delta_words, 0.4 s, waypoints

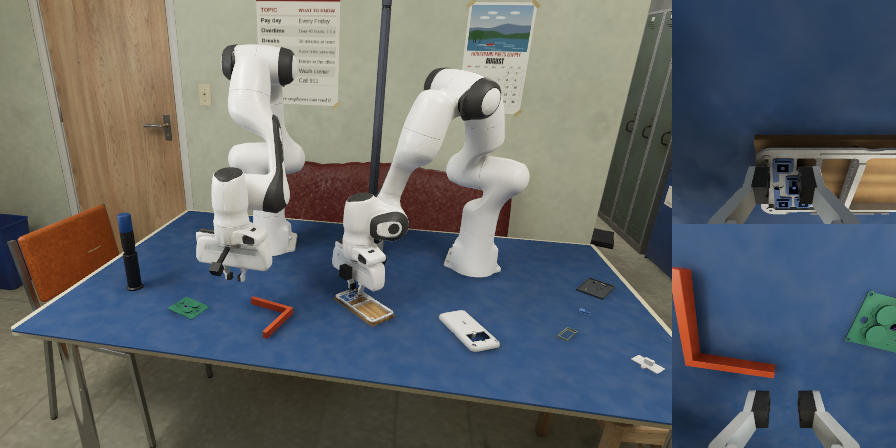R -255 562 1052, 0 100 1, -97 0 24, 21. L 74 651 1160, 0 100 0, 59 0 -80, 21. Camera 681, 1 36 93, 100 -2 0

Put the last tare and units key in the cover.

R right 0 L right 1 up 9 close 1
